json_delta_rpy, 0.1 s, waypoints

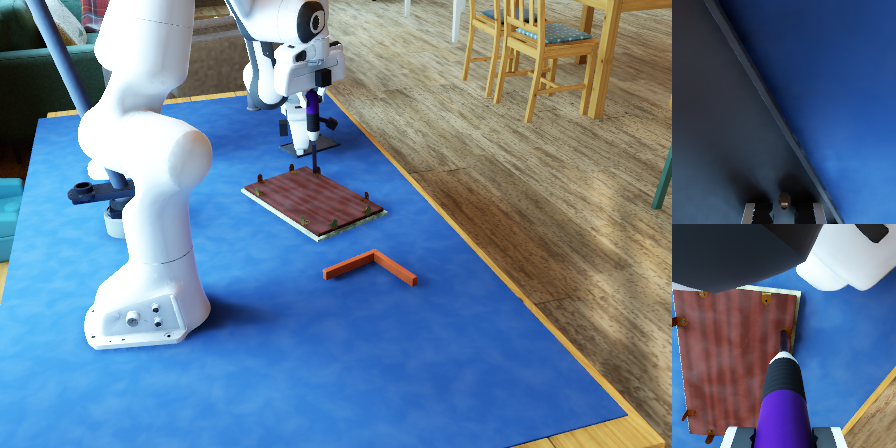R 465 102 215, 0 1 -100, 89 45 0, 31. L 471 285 15, 0 0 -100, -16 -99 0, 12. Camera 60 -1442 758, 25 84 -49, 96 -29 -2

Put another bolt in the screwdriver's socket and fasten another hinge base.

{"right": {"position": {"x": 0.5, "y": -0.3, "z": -1.0}, "grip": 0.00}, "left": {"position": {"x": -0.2, "y": 0.1, "z": 5.4}, "rotation": {"roll": 0.0, "pitch": -0.1, "yaw": 0.1}}}
